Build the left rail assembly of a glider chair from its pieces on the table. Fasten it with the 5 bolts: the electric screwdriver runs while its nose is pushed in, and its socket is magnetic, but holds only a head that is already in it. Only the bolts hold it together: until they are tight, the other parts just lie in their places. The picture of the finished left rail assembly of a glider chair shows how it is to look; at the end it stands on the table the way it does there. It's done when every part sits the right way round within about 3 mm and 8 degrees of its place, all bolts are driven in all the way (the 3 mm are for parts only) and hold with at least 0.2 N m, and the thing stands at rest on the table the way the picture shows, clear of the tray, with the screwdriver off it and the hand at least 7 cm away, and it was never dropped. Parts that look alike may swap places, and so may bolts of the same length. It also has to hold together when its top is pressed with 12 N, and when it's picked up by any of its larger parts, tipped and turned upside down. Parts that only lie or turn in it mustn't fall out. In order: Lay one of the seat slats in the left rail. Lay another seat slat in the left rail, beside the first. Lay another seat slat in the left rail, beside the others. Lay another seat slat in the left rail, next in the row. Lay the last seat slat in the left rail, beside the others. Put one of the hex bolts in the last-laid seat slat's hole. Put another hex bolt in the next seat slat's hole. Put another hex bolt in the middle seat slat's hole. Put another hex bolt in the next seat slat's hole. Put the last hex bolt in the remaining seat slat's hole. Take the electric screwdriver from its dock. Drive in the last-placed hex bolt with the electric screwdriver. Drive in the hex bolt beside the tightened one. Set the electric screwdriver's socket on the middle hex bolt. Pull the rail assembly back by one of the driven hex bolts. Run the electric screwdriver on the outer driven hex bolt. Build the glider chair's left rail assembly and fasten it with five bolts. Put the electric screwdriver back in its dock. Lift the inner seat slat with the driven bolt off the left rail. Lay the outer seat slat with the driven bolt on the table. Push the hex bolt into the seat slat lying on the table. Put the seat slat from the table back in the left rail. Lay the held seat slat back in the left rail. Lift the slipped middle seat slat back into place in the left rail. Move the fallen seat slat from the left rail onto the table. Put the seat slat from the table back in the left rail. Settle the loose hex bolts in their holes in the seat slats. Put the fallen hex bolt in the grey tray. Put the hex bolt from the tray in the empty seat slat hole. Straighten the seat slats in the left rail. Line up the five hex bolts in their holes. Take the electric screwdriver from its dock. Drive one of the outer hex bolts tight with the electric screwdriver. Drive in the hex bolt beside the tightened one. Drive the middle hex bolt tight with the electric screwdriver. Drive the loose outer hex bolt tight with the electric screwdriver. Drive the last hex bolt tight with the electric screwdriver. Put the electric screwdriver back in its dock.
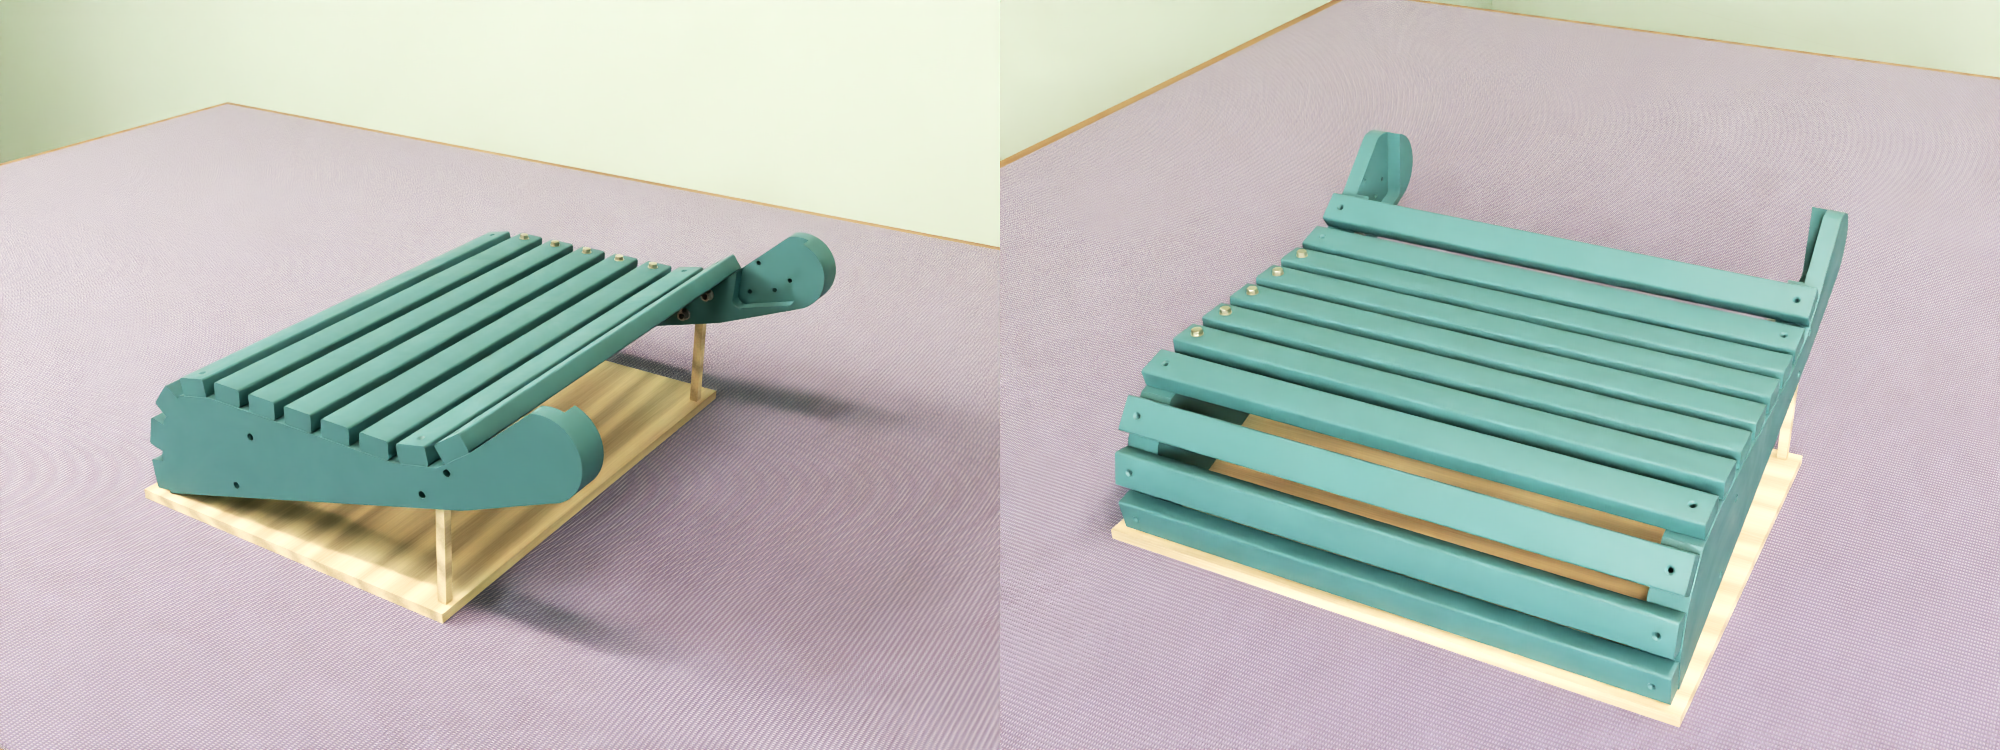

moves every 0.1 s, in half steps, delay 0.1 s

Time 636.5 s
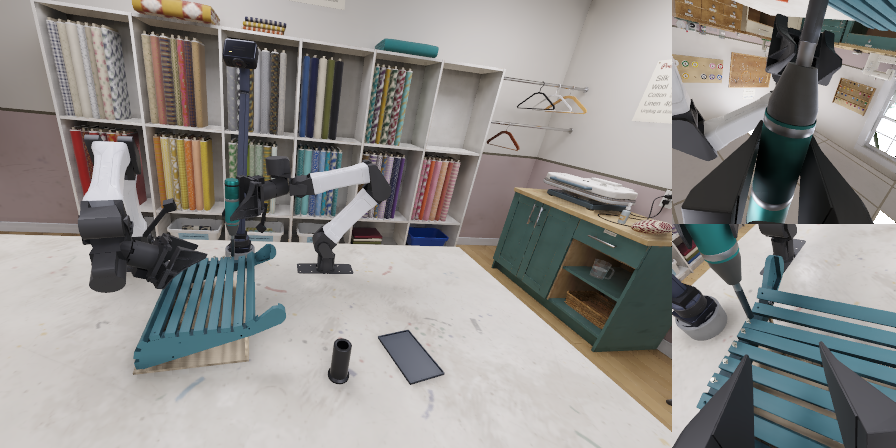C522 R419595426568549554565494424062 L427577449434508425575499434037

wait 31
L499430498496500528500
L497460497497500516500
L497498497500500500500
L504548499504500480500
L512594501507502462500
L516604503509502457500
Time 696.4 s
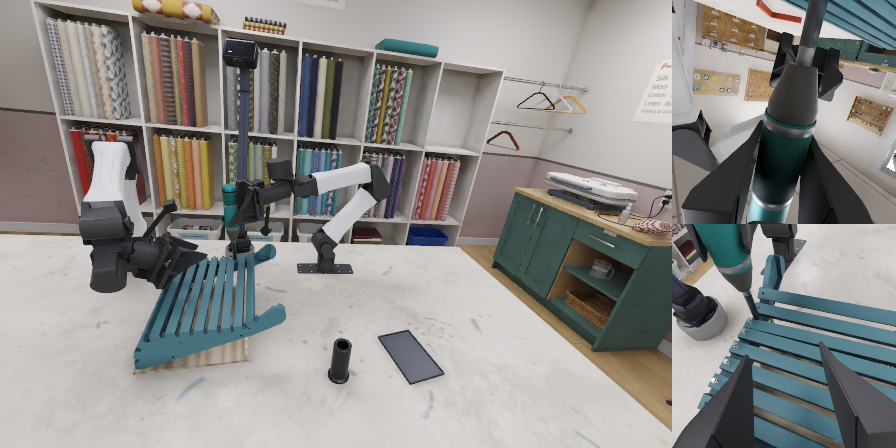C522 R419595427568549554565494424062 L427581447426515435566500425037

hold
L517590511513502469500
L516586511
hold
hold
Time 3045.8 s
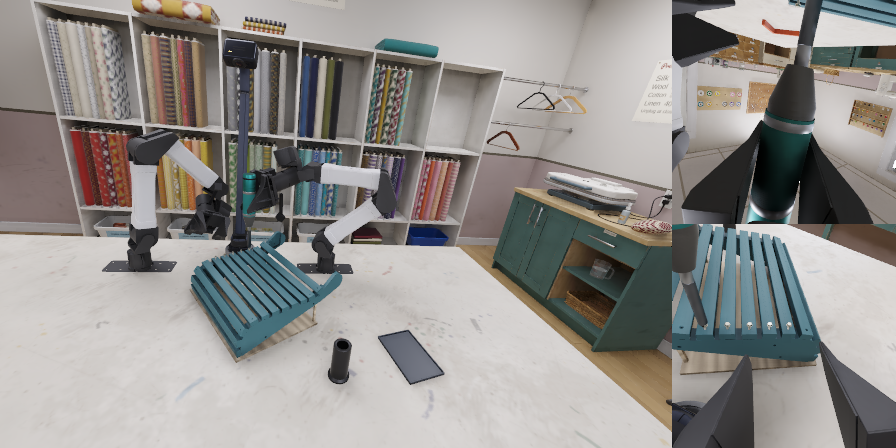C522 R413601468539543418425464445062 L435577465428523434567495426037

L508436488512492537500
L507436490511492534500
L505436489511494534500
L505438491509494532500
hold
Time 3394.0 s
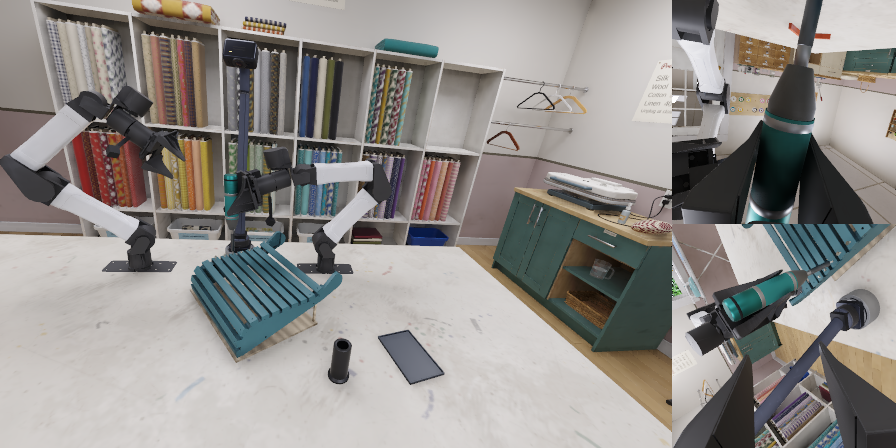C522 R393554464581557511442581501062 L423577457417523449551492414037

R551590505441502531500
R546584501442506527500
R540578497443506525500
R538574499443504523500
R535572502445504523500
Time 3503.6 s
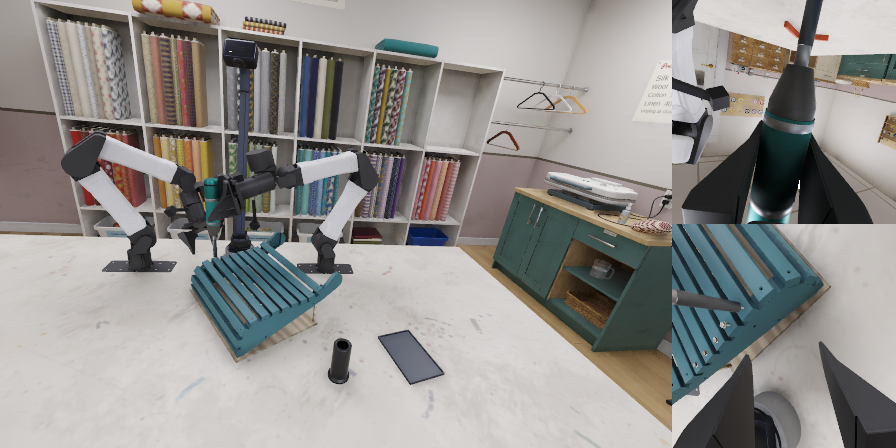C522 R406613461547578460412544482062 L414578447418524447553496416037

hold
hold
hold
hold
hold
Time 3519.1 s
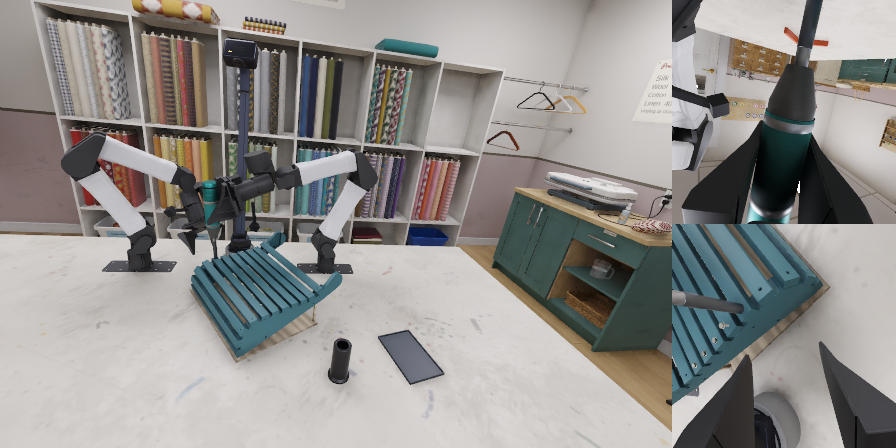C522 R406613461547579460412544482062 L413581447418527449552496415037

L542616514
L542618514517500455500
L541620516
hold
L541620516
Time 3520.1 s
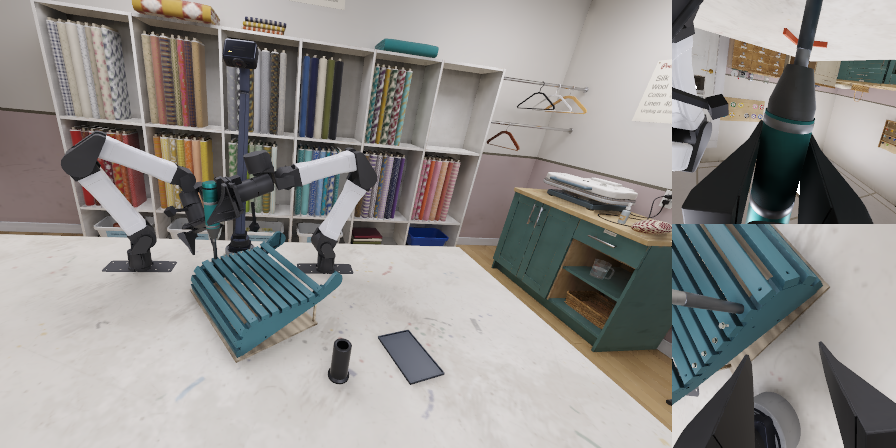C522 R406613461547579460412544482062 L413582448419527449553497415037

L541622516
hold
L539622516516502453500
hold
L539624518
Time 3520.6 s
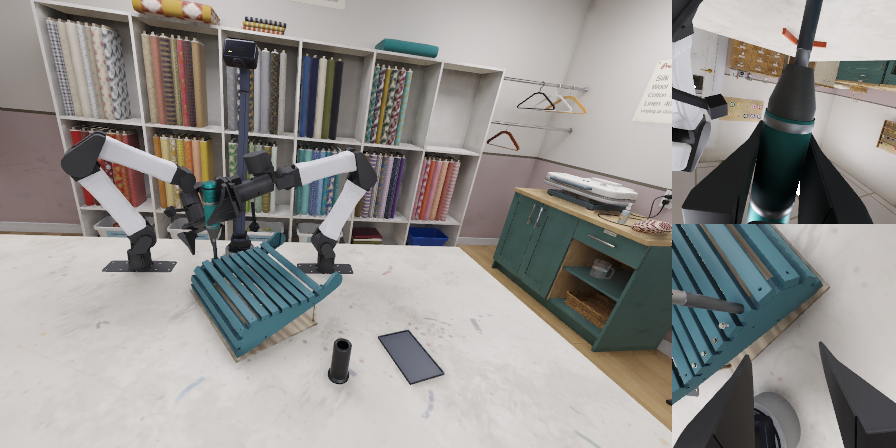C522 R406613461547579460412544482062 L413582447419527448553497415037

hold
hold
L539624516
L539624516516502453500
hold
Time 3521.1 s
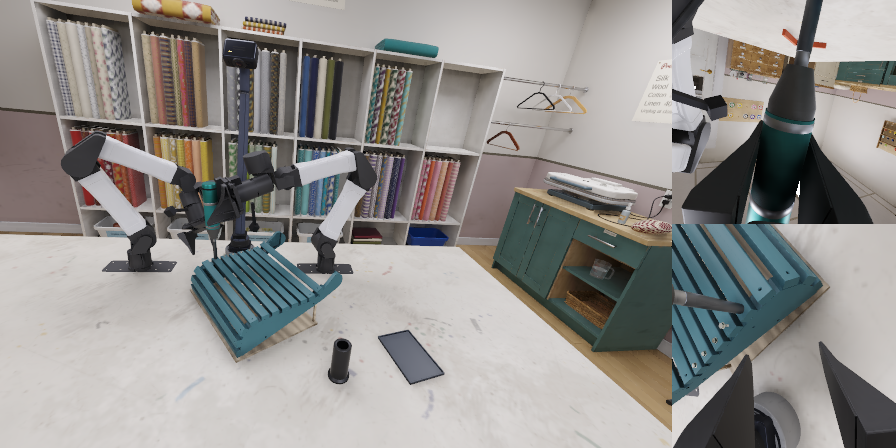C522 R406613461547579460412544482062 L413582448419528449553497415037

hold
L541624516
hold
hold
hold
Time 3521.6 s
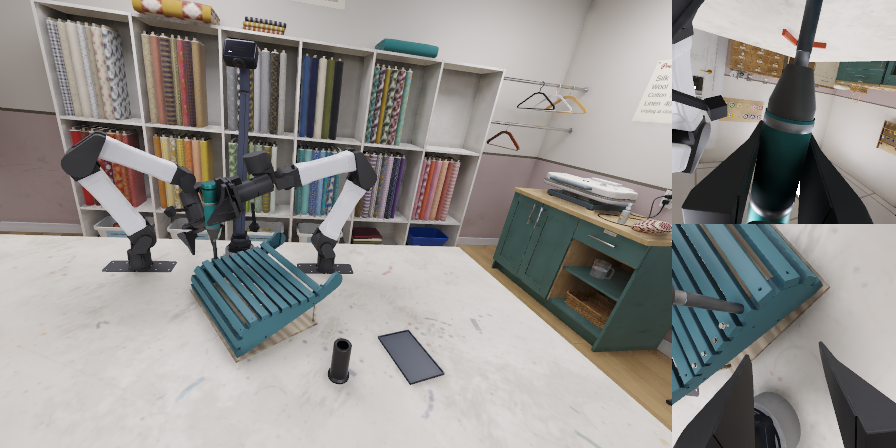C522 R406613461547579460412544482062 L413582448419528449553497415037

hold
hold
hold
hold
hold
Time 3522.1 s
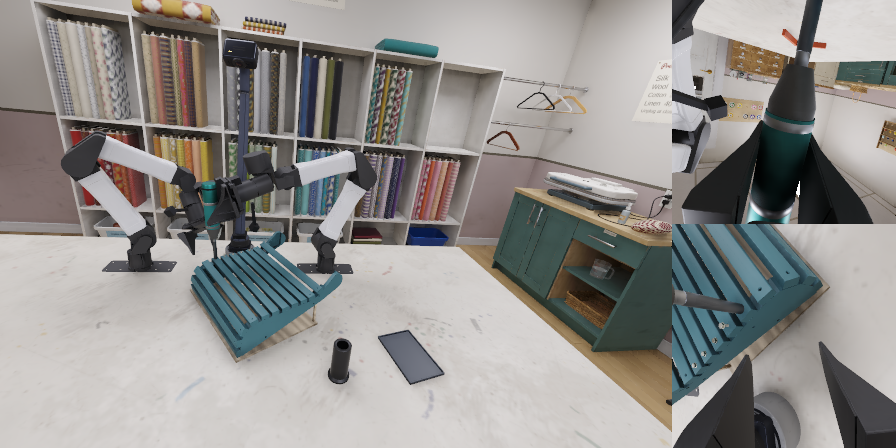C522 R406613461547579460412544482062 L413582447419528449553497415037

hold
hold
hold
hold
hold
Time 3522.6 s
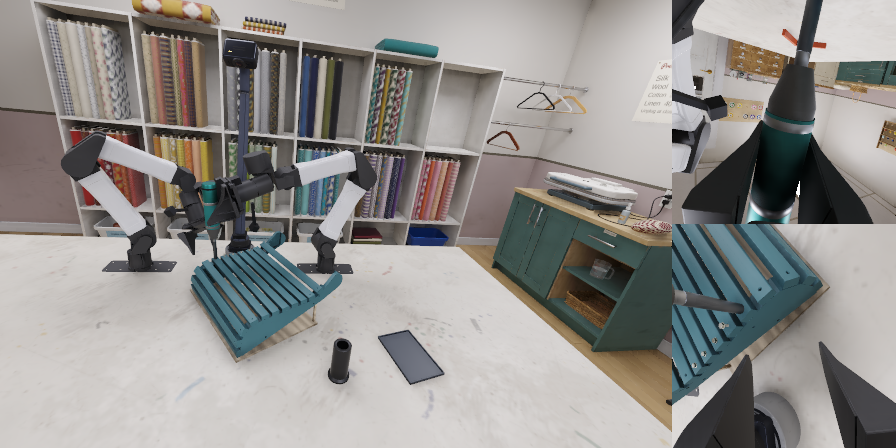C522 R406613461547579460412544482062 L413582447419528449553497415037

hold
hold
hold
hold
hold
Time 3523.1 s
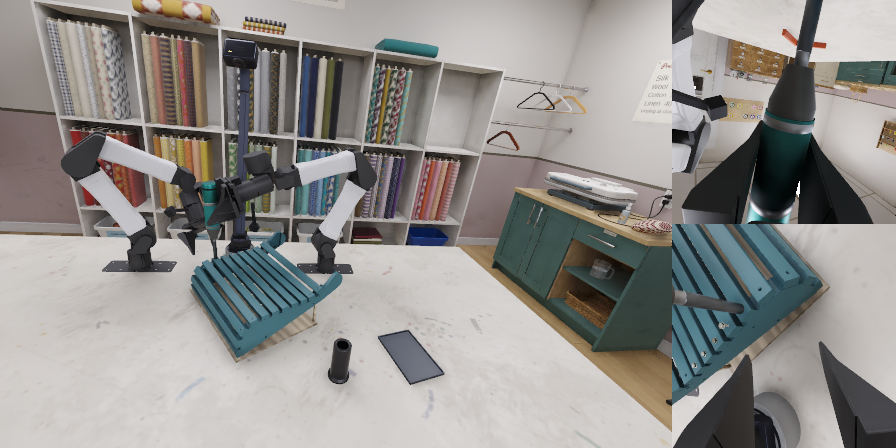C522 R406613461547579460412544482062 L413582447419528449553497415037

hold
hold
hold
hold
hold
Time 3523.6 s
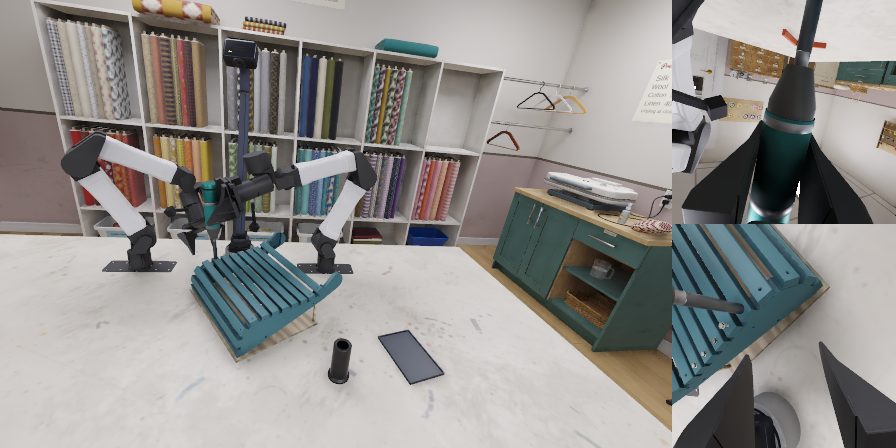C522 R406613461547579460412544482062 L413582447419528449553497415037

hold
hold
hold
hold
hold
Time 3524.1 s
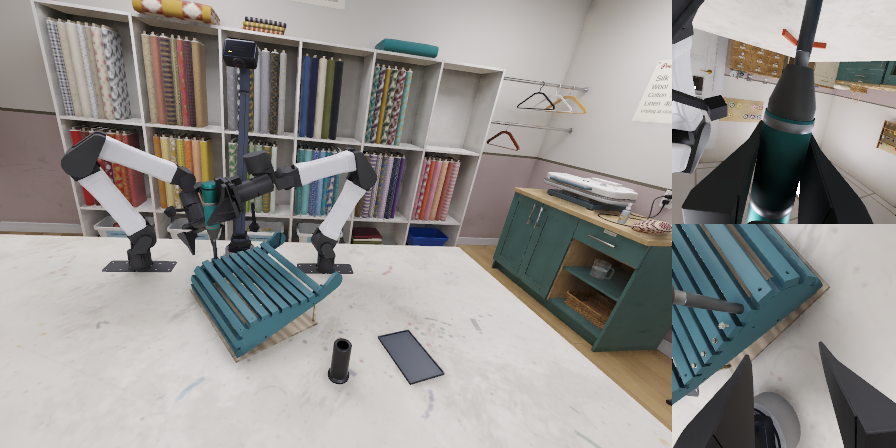C522 R406613461547579460412544482062 L413582447419528449553497415037

hold
hold
hold
hold
hold
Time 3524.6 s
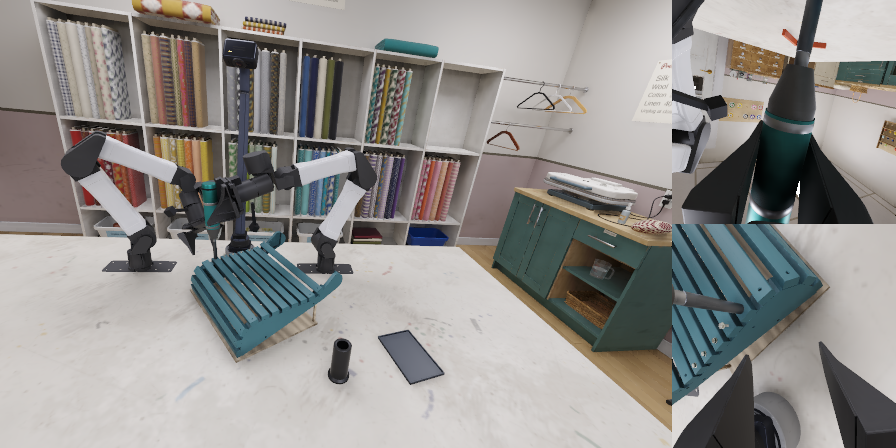C522 R406613461547579460412544482062 L413582447419528449553497415037

hold
hold
hold
hold
hold
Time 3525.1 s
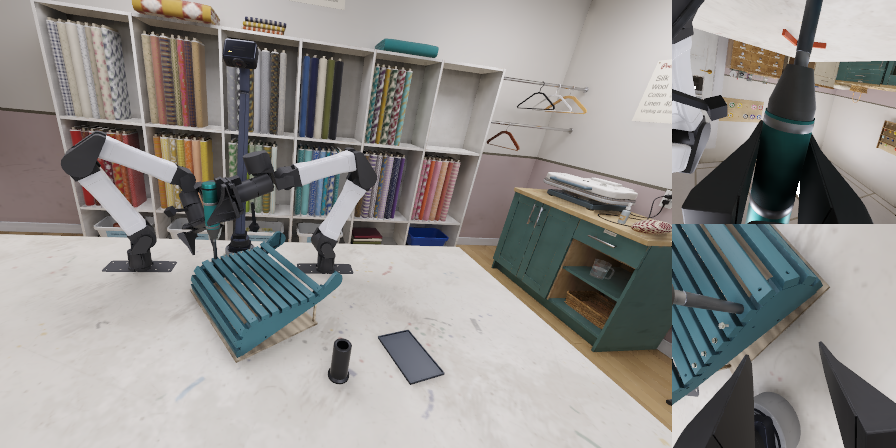C522 R406613461547579460412544482062 L413582447419528449553497415037

hold
hold
hold
hold
hold
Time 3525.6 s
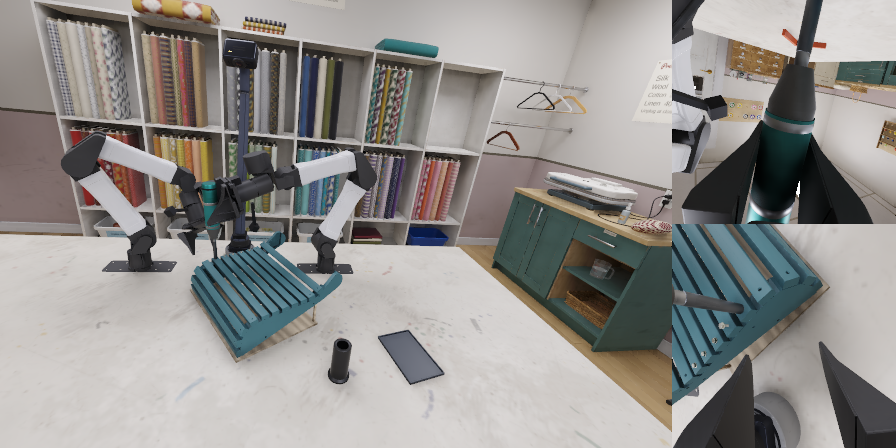C522 R406613461547579460412544482062 L413582447419528449553497415037

hold
hold
hold
hold
hold
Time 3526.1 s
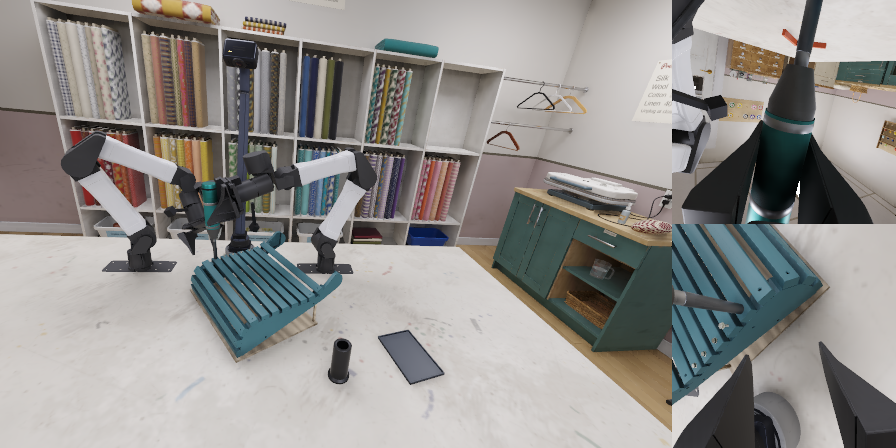C522 R406613461547579460412544482062 L413582447419528449553497415037

hold
hold
hold
hold
hold
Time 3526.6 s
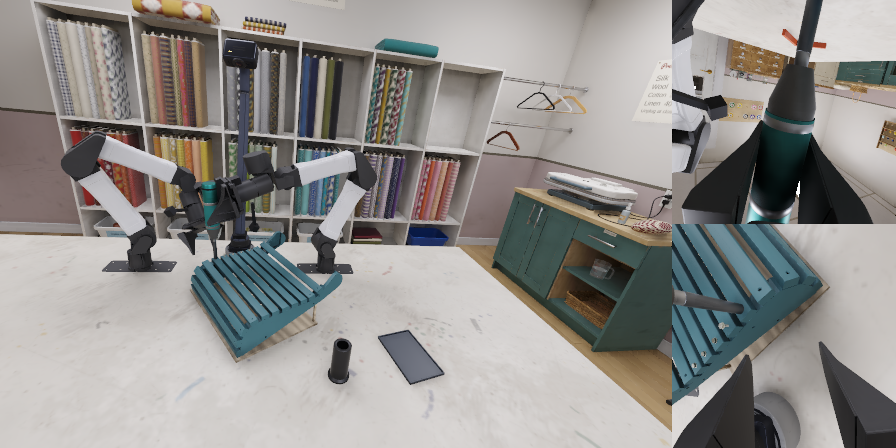C522 R406613461547579460412544482062 L413582447419528449553497415037

hold
L537612515515502456500
L527574508509502469500
L516534503503500484500
L508502500498500493500
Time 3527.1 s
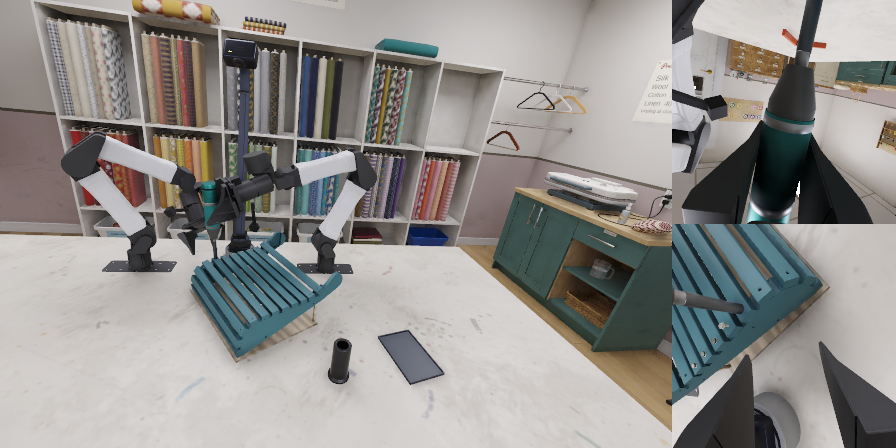C522 R406613461547579460412544482062 L413582447419528449553496415037

L502472501494500505500
L494446498492500514500
L488418499487500523500
L484384497483500537500
L482360497479498544500
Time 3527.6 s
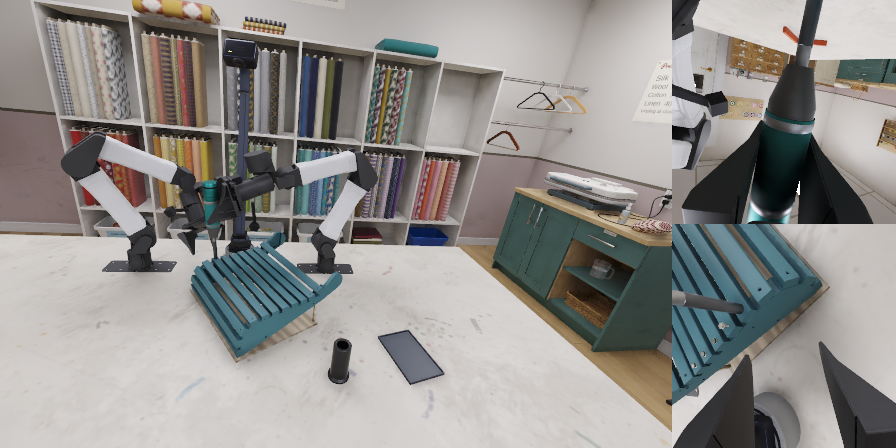C522 R406613461547579460412544482062 L413580447419526448553497415037

L482356497478498546500
L482364497481500544500
L483392495485500535500
L483414493489500530500
L483418493
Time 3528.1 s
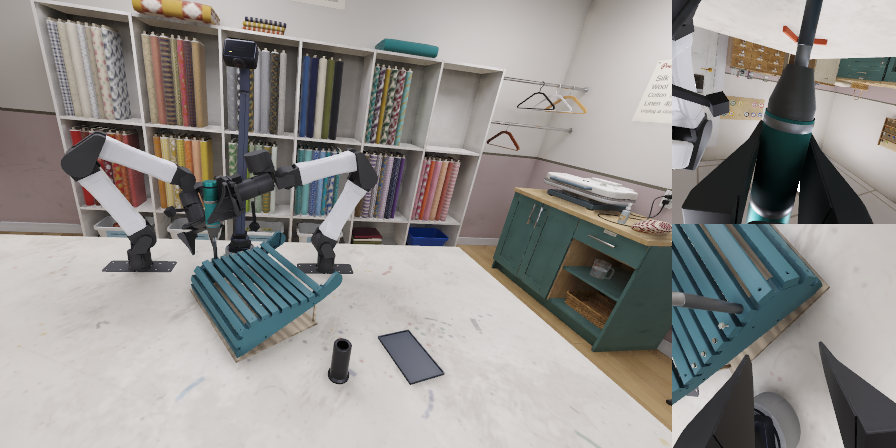C522 R406613461547579460412544482062 L413580448419525448553496415037

hold
hold
hold
hold
hold
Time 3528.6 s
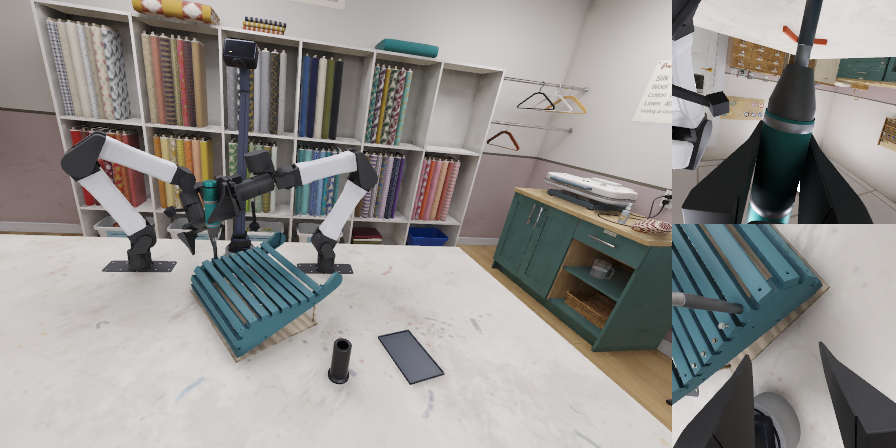C522 R406613461547579460412544482062 L413580447419525447553496415037

hold
hold
hold
hold
hold
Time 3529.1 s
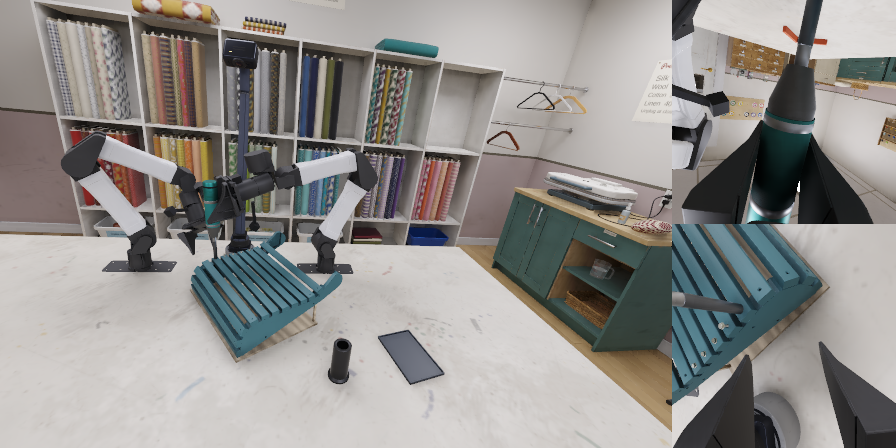C522 R406613461547579460412544482062 L413580447419525447553496415037

hold
hold
hold
hold
hold
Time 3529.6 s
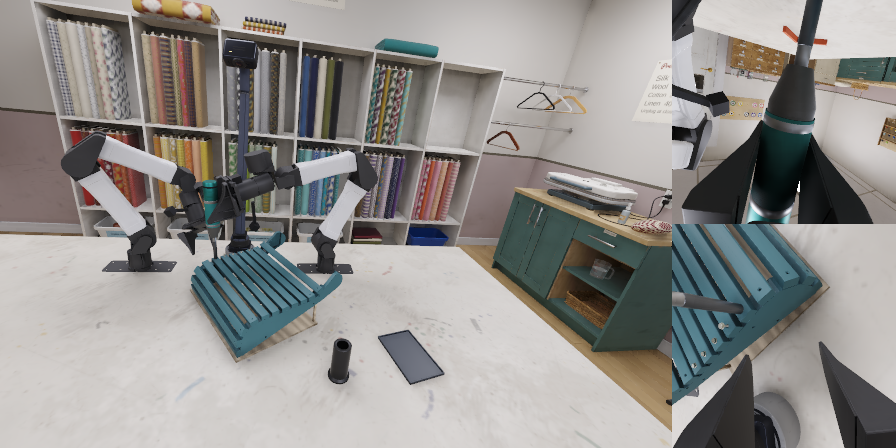C522 R406613461547579460412544482062 L413580447419525447553496415037

hold
L483416495489500530500
hold
hold
hold
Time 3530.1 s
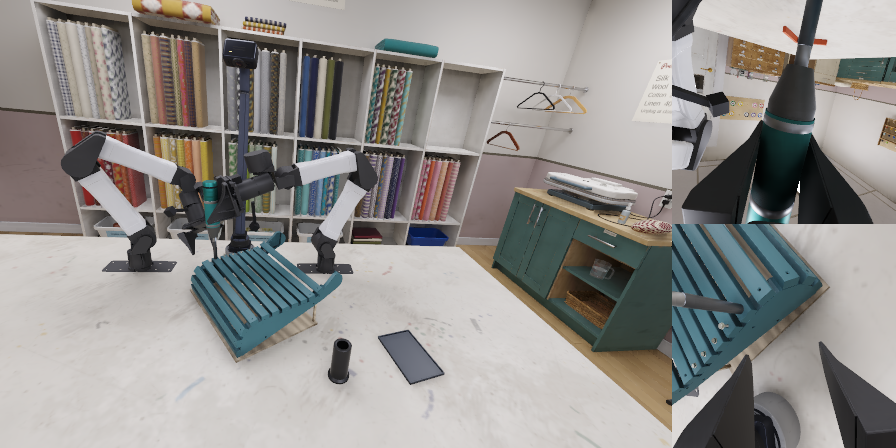C522 R406613461547579460412544482062 L413580447419525448553496415037

hold
hold
hold
hold
hold
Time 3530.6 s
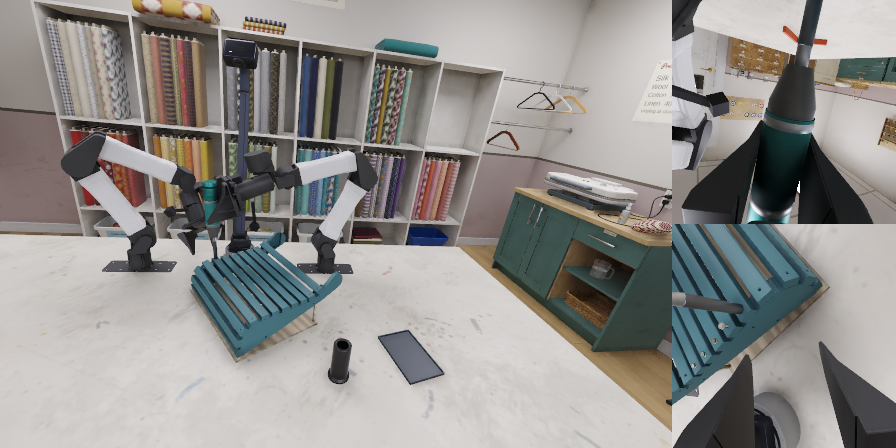C522 R406613461547579460412544482062 L413580447419525448553496415037

hold
hold
hold
hold
hold
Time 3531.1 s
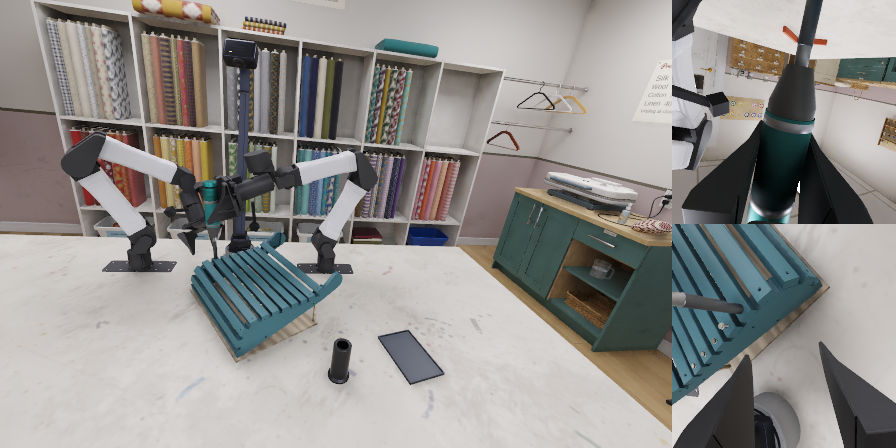C522 R406613461547579460412544482062 L413580447419525448553496415037

hold
hold
hold
hold
hold
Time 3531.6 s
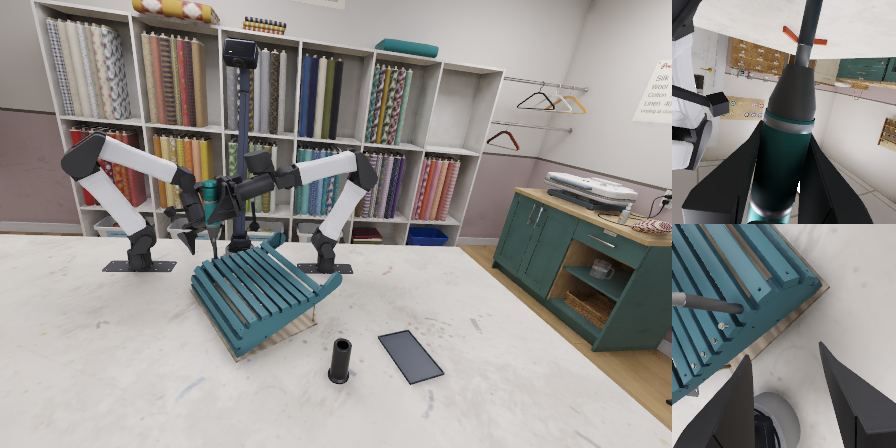C522 R406613461547579460412544482062 L413580447419525448553496415037

hold
hold
hold
hold
hold
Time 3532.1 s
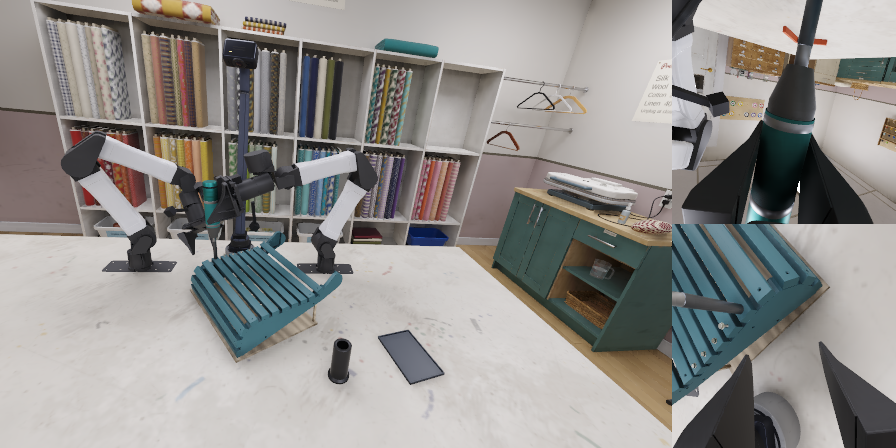C522 R406613461547579460412544482062 L413580447419525448553496415037

hold
hold
hold
hold
hold
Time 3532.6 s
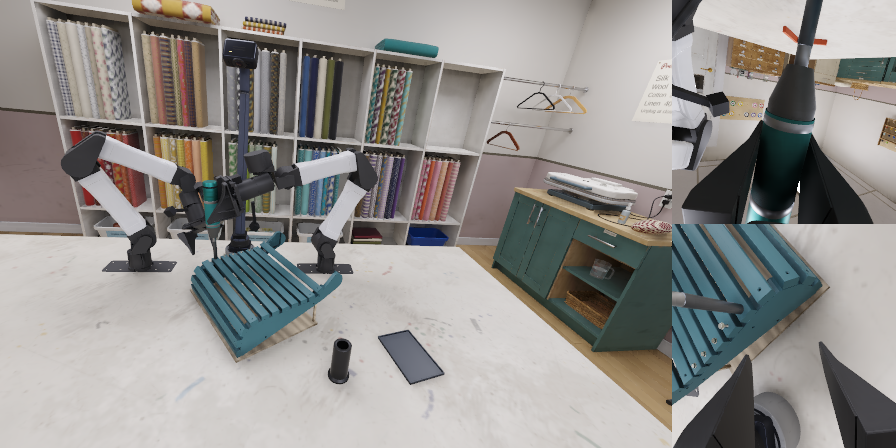C522 R406613461547579460412544482062 L413580447419525448553496415037

hold
L483404493488500532500
L481386492487498536500
L481366492484498541500
L483348493483498545500
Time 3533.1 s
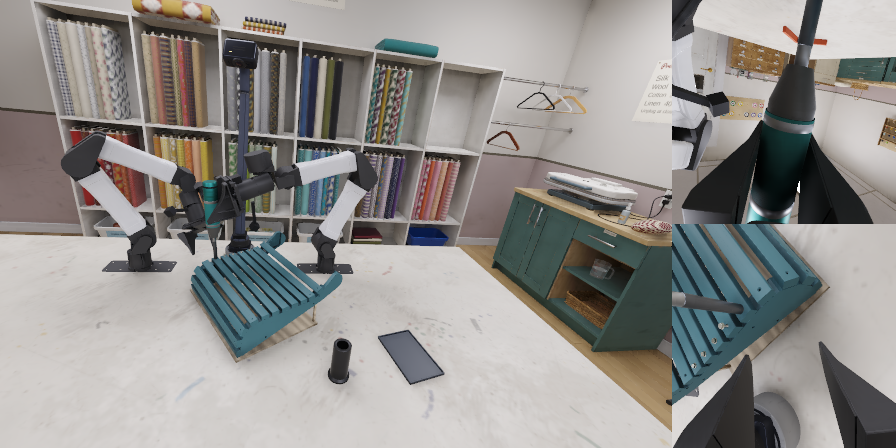C522 R406613461547579460412544482062 L413580447419525448553496415037

L484336491481498549500
L486326492481498551500
L486326492482498547500
L486340492484500541500
L495360496487500536500
